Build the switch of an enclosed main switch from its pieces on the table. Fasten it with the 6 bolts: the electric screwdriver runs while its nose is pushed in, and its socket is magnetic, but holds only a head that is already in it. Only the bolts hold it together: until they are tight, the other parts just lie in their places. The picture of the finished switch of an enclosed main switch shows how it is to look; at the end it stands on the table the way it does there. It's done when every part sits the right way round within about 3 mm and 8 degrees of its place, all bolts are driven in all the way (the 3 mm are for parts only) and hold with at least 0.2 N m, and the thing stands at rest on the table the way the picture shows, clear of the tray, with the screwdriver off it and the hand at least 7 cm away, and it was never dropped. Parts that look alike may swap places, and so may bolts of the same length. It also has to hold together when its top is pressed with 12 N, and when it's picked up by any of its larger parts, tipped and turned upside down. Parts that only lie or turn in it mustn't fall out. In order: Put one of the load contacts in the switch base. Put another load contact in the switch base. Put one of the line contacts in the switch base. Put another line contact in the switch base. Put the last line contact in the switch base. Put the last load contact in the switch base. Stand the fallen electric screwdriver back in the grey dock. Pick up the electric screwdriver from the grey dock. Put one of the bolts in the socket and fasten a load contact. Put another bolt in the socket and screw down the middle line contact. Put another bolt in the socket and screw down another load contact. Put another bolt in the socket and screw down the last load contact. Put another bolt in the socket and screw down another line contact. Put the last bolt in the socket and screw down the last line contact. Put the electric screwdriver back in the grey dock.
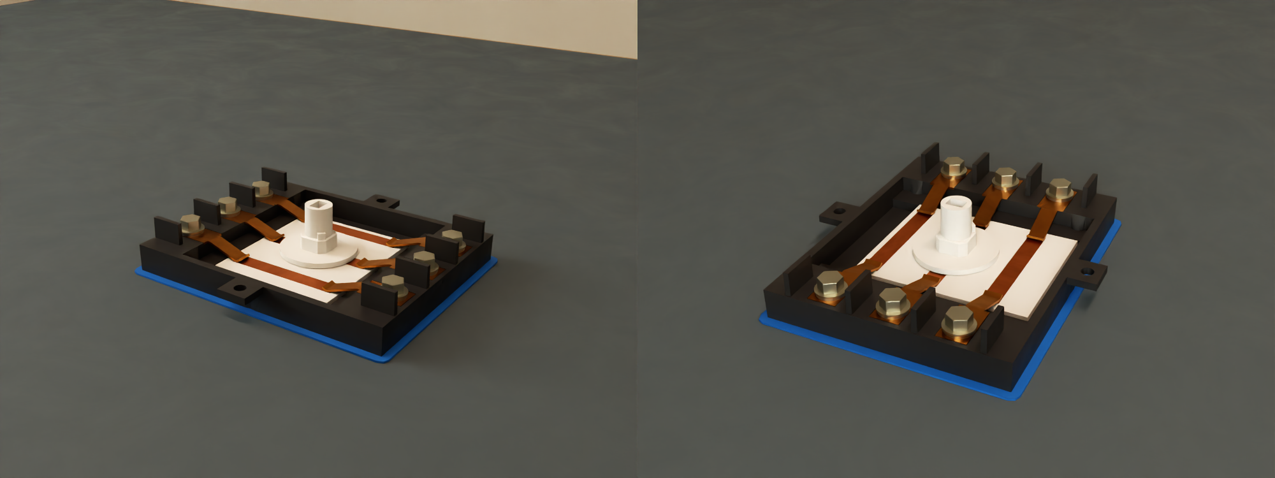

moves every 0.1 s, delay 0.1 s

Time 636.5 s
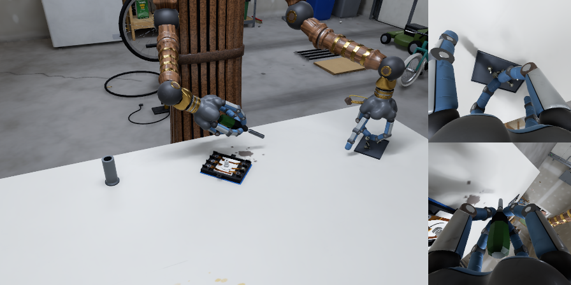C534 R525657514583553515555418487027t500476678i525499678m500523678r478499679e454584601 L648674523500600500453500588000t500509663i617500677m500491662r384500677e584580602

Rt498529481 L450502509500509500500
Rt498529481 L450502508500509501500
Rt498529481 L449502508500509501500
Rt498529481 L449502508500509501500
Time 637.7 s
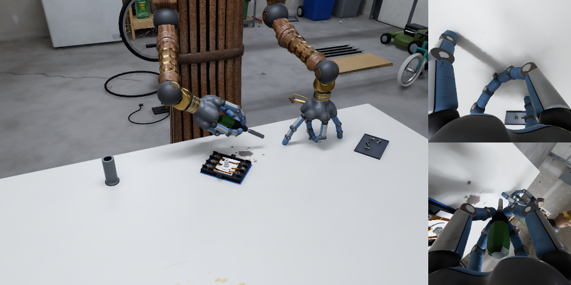C534 R525657514583553515555418487027t500476678i525499678m500523678r478499679e454584601 L601681529500600500480500598000t500509663i617500677m500491662r384500676e568585625

Rt498529481 Lt500498498m500503497
Rt498529481 L499504502t500501500m500499500
Rt498529481
Rt498529481 Lt500502500m500498500
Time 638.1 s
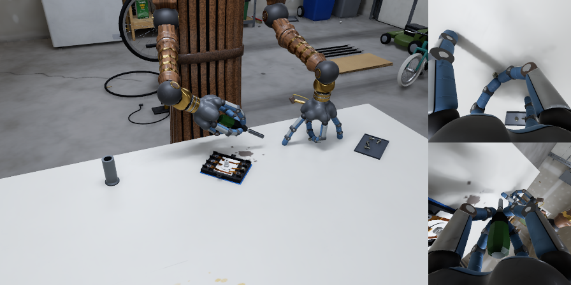C534 R524657514583553515555417487027t500476678i525499678m500523678r478499679e454584601 L601681529500600500480500598000t500509663i617500677m500490662r383500676e568585625

Rt498529481 Lt500502500
Rt498529481 Lt500501500m500499500
Rt498529481 Lt500503500m500497500
Rt498529481
Rt498529481
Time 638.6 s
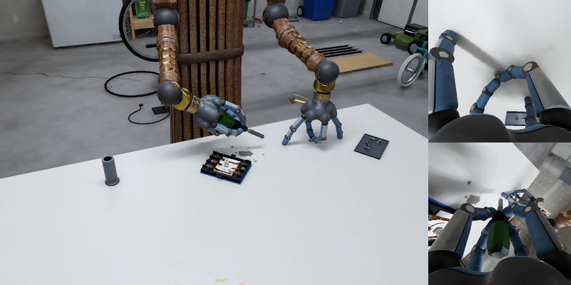C534 R524657514583553515555417487027t500476678i525499678m500523678r478499679e454584600 L601681529500600500480500598004t500512663i617500677m500488662r383500676e568585625

Rt498529481 Lm500499500r502499501
Rt498529481m499467478 L500504502t500502500i510499494m500498500r494499497
Rt498529481 Lt500501500i514499492m500499500r485499492
Rt498529481 Lt500504500i528499482m500496500r479499488
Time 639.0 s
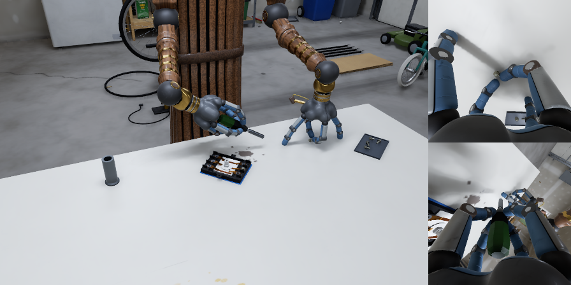C534 R524657514583553515555418487027t500476678i525499678m500523678r478499679e454584601 L601681529500600500480500598009t500514663i623500673m500485662r381500675e568585625

Rt498529481 L501501502t500501500i525500482m500499500r476499485
Rt498529481 L501494501t500504500i516500488m500496500r481500486
Rt498529481 L500488501t500501500i504500496m500499500r489501491
Rt498529481 L501487502500495500500t500506500i502501498m500494500r495501496
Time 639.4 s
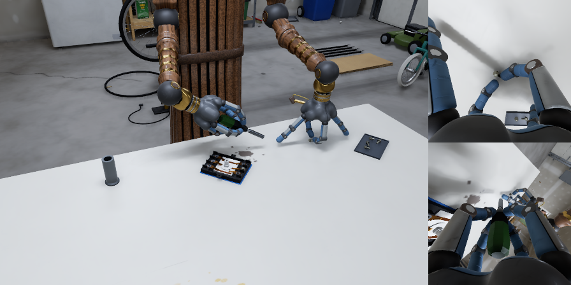C534 R525657514583553515555418487027t500476678i525499678m500523678r478499679e454584601 L601680530500600500480500598015t500518663i645499658m500483662r355500658e568585625

R500499501t498529481 L503488503500487500500t500502500m500499501
R505500502t498529481 L506491504500477500500t500506500m500494501
R512500503t498529481 L510494504500468500500
R521500505t498529481r538499473 L512496505500463500500t500506500m500493500
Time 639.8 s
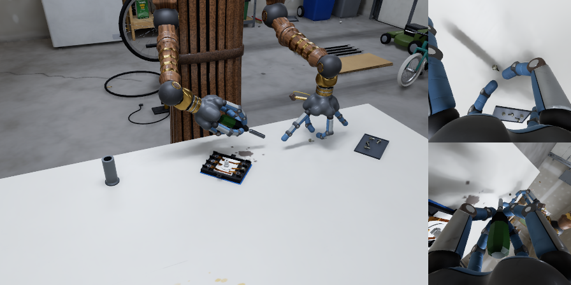C534 R527657514583553515555417487027t500476678i525499678m500523678r478499679e454584601 L604676531500600500448500586026t500523663i646500658m500478663r353500657e568585626

R529500506t498529481 L513496505500461500500t500506500m500494500
R535501508t498529481m499467479 L513496505500460500500m500495500
R536502508t498529481r539499472 L513496505500460500500t500504500m500495500
R536502509t498529481 L513497506500460500500t500504500m500495500
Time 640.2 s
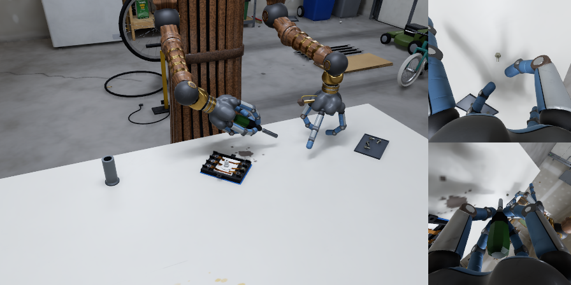C534 R542658517583553515555418487027t500476678i525499678m500523678r478499679e455584600 L610674533500600500408500539038t500529663i646500658m500472663r354500657e568585626

R536502510t498529481i465500478 L512496505500461500500t500505503m500498501
R536501509t498529481 L510496504500466499500t500504501m500495501
R536500508499500500500t498529481r538499473 L508497504500473499500t500506506m500491509
R531500506t498529481 L505499503500483500500t500511513m500490512
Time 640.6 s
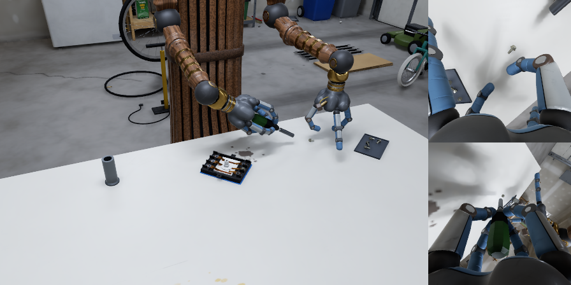C534 R559659521583553515555418487027t500476678i525499678m500523678r478499679e456585597 L615673534500600500401500487049t500535665i646500658m500466665r354500657e568585626

R525501505t498529481 L502499502500493500500t500510512m500491511
R517501503t498529481r539499472 L500499501500498500500m500494506
R508500502t498529481 Lt500504503m500497503
Rt498529481 Lt500502501
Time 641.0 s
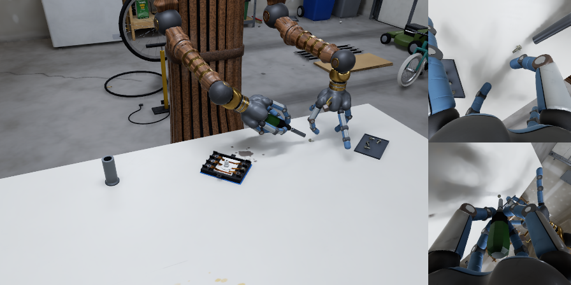C534 R567660522583553515555418487027t500476678i525499678m500523678r478499679e456585594 L616673535500600500402500480069t500545677i646500658m500456676r354500657e569585626

Rt498529481r538499473 Lt500499500
R499498500t498529481 Lt500499499
Rt498529481 Lt500499499
Rt498529481
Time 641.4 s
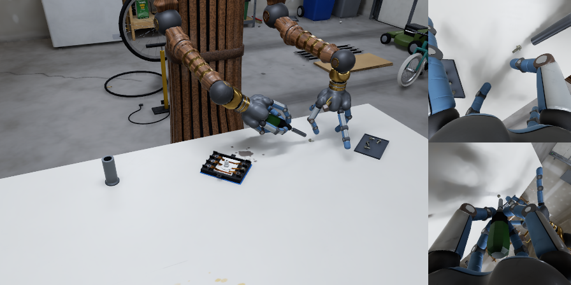C534 R567660522583553515555418488027t500476678i525499678m500523678r478499679e456585594 L616673535500600500402500480069t500545677i646500658m500455677r354500657e569585626

R499499501t498529481
Rt498529481
Rt498529481
Rt498529481
Rt498529481
Rt498529481
Rt498529481
Rt498529481
Rt498529481r539499472
Rt498529481
Rt498529481
Rt498529481r538499473
Rt498529481
Rt498529481
Rt498529481i465499477r539499472
Rt498529481
Rt498529481
Rt498529481r538499473
Rt498529481
Rt498529481
Rt498529481r539499472
Rt498529481
Rt498529481
Rt498529481r538499473
Rt498529481
Rt498529481
Rt498529481r539499472
Rt498529481
Rt498529481
Rt498529481r538499473
Rt498529481
Rt498529481
Rt498529480
Rt498529480
Rt498529481
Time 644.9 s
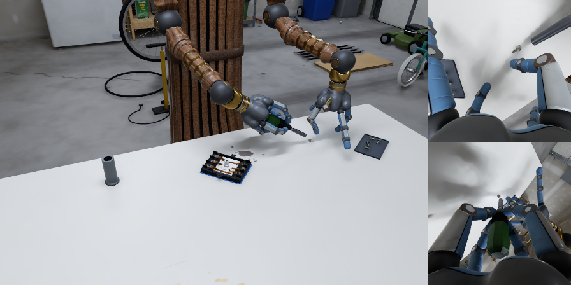C534 R567660522583553515555418488027t500476678i525499678m500523678r478499679e456585594 L616673535500600500402500480069t500545677i646500658m500455677r354500657e569585626

Rt498529481
Rt498529481
Rt498529481r539499472
Rt498529481
Rt498529481r538499473
Rt498529481
Rt498529481
Rt498529481
Rt498529481
Rt498529481
Rt498529481
R500500501t498529481 L498502499
R501501501500500501500t498529481 L496504497
R503502501t498529481 L495506495
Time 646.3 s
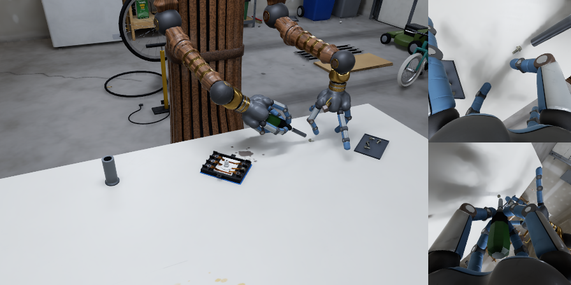C534 R568661523583554515556418487027t500476678i525499678m500523678r478499679e456585593 L615674534500600500402500480069t500545677i646500658m500455677r354500657e569585626

R504502501500500501500t498529481 L494507495
R504502502499500502500t498529481i464500477 L495507496
R504502501499500502500t498529481 L497506498
R504503501500501502500t498529481 L498504500
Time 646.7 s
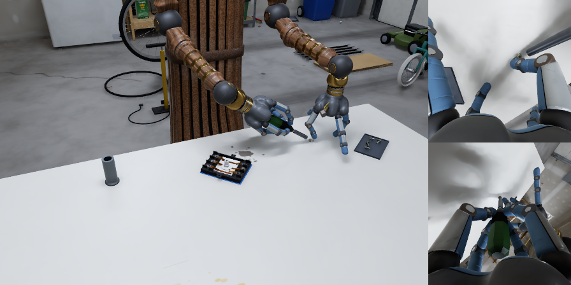C534 R570663523582556515558419488027t500476678i525499678m500523678r478499679e457585592 L613678532500600500402500480069t500545677i646500658m500456677r354500657e569585624

R504503501t498529481 L499503500
R504502502499500501500t498529481
R504501501499500501500t498529481 L499501501
R503501501500500501500t498529481
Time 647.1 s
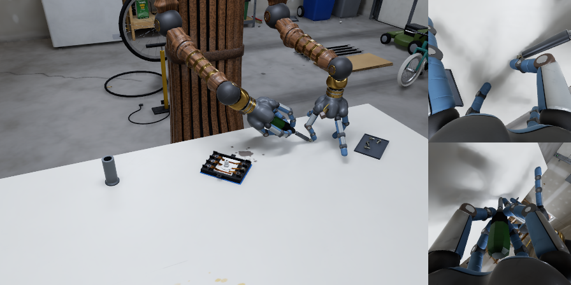C534 R572664523581558514559420488027t500476678i525499678m500523678r478499679e457585591 L613679531500600500402500480068t500544676i646500658m500456677r354500657e570585624

R503500502t498529481 Lt500501501
R503499502504503501500t498529481
R502499501508506501500t498529481 Lt500502501
R501500501514510502500t498529481
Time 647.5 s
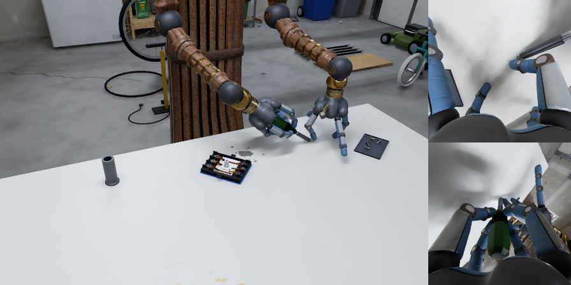C534 R573665523580558514560422480027t500476678i525499678m500523678r478499679e458585590 L613679532500600500402500480067t500543677i646500658m500456677r354500657e570585624

R500501500520513503500t498529481r538500473 Lt500503502
R500500500522514503500t498529481
R500501501522515503500t498529481 Lt500504502
R499501501522515504500t498529481
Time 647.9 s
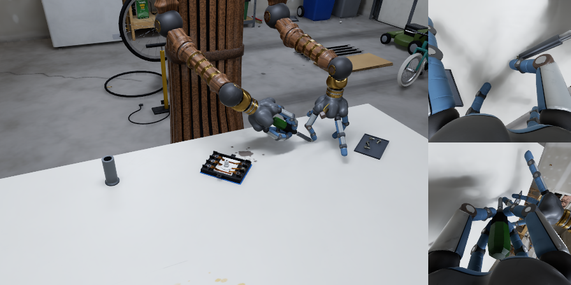C534 R573665523581557515555437445027t500477678i525500678m500523678r478499679e458585589 L613678531500600500402500480067t500543677i646500658m500456677r354500657e570585624

R500501502522514504500t498529482i464499477r538499474 Lt500505501
R500501501522514504500t498529481
R500501501522514504500t498529481 Lt500505501
R500501501518512502500t498529481r538499473 Lt500505501
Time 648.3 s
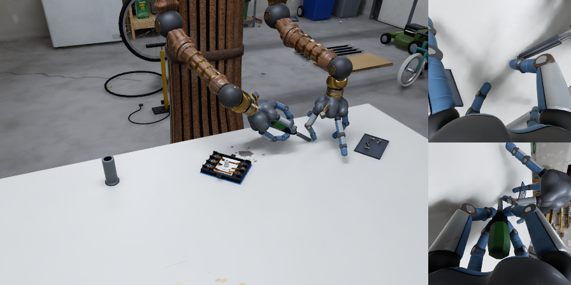C534 R573666523581557517543465417027t500477678i524500678m500523678r478499679e458585588 L613678531500600500402500480068t500544677i646500658m500456677r354500657e570585624

R500501501512508500500t498529481
R499502501499499497500t498528481 L499501502
R499503501486491493500t498528481
R499504501479487491500t498528481 Lt500504502
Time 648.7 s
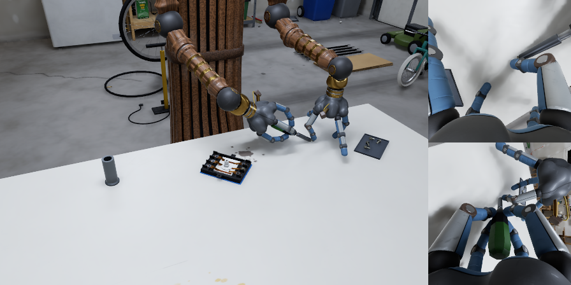C534 R573667523583553518541463417027t500477677i524500678m500523678r478499679e458585587 L613678532500600500402500480069t500545677i646500658m500456677r354500657e570585624

R499504501476486491500t498528482m500466478
R499504501475487491500t498528482
R499504501476487491500t498528482
R499504501479489491500t498528482r538500473
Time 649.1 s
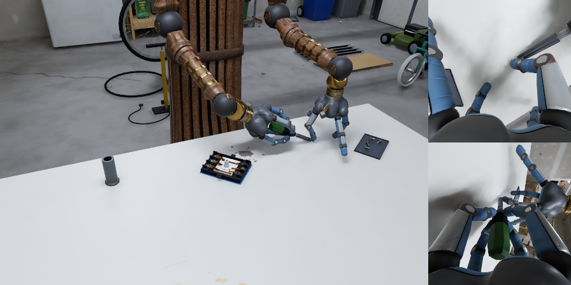C534 R572669523587547517548431446027t500477677i524500678m499523678r478499679e458585586 L613678532500600500402500480069t500545677i646500658m500456677r354500657e570585624

R499504500484493492500t498528482
R499504500496498495500t498528482
R499504500508503498500t498528482r539500473
R499505501514506499500t498528482
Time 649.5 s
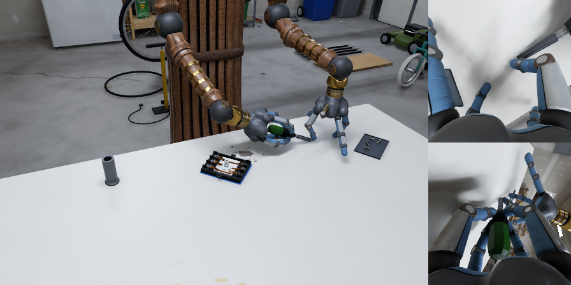C534 R572671523590541517544424452027t500477677i524500678m500523678r478499679e459585583 L613678532499600500402499480069t500544677i646500658m500456677r354500657e570585624

R499504501515506499500t498528482r538500473 L499501501
R499503501512504499500t498528482 L499500502
R500501501508503499500t498528482 L500498502
Rt498528482 L500496503
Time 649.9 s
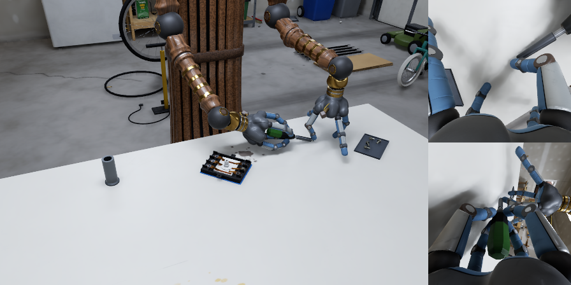C534 R572672523592535518538434436027t500477677i524500678m500523678r478500679e460585579 L613678532500600500402500480071t500546678i646500658m500456677r354500657e569585624

R500498501500500501500t498528482 L500494503
R498495501500500502500t498528482i464498476 L502491505t500501500
R497493500499500503500t498528482r539500472 L505490507t500498499
R496490500499499504500t498528482 L505492506t500497499
